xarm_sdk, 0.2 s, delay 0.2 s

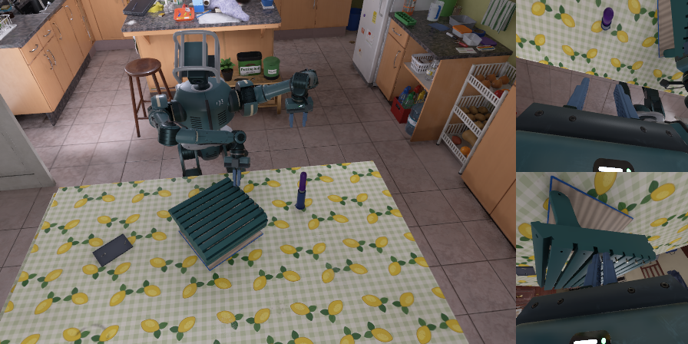R 453 44 190, 56 -22 -80, 43 90 6, 6. L 388 352 404, 0 0 -100, -18 -98 0, 46. Base. Camera 1496 -163 1283, -69 20 -70, 30 95 -2
right.set_servo_cartesian([453.0, 44.3, 190.2, 175.9, 37.0, 151.8])
right.set_gripper_position(46)
left.set_servo_cartesian([388.3, 351.7, 404.1, -180.0, -0.2, -10.5])
left.set_gripper_position(353)
base.move(0.0, 0.0, 0.0)

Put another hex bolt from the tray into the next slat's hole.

right.set_servo_cartesian([453.0, 44.3, 188.2, 175.9, 37.0, 151.8])
right.set_gripper_position(154)
left.set_servo_cartesian([388.6, 351.6, 404.0, -180.0, -0.2, -10.5])
base.move(0.2, 0.2, 0.0)
